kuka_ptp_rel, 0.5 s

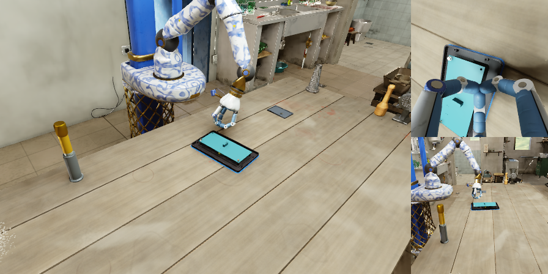R joints -20 43 -10 111 -28 41 -44, 464 -24 61, -8 -44 -89, 17 88 -45, 2, tips 0 -9 132, 8 4 132, -7 4 131. Torso joints 531. Base. Camera 1141 -741 679, -60 56 -57, 67 75 4

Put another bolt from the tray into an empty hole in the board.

PTP_REL {A1 0.37, A2 2.42, A3 -1.41, A4 2.58, A5 -1.73, A6 -5.17, A7 1.62}
GRIP(0.2)
